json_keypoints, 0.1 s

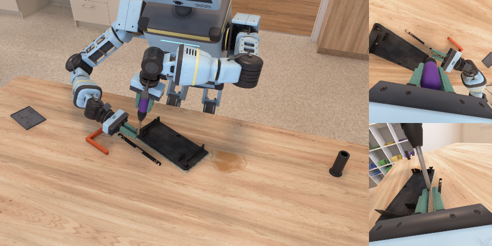R 489 -84 71, 17 95 -26, 98 -18 0, 12. L 496 -33 230, -4 -25 -97, 0 -97 25, 34. Base. Camera 1341 382 942, -73 -22 -65, -30 95 1
{"right": {"points": [467.7, -198.1, 102.3, 472.9, -81.2, 71.4, 504.1, -86.9, 71.3]}, "left": {"points": [501.4, -2.6, 345.7, 496.3, -58.9, 236.4, 496.2, -6.3, 222.9]}, "base": [0.0, 0.0, 0.000]}

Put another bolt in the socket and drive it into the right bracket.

{"right": {"points": [467.2, -198.8, 102.0, 472.4, -81.9, 71.1, 503.5, -87.6, 71.0]}, "left": {"points": [501.3, -2.3, 347.2, 496.3, -54.4, 236.9, 496.2, -10.6, 225.5]}}
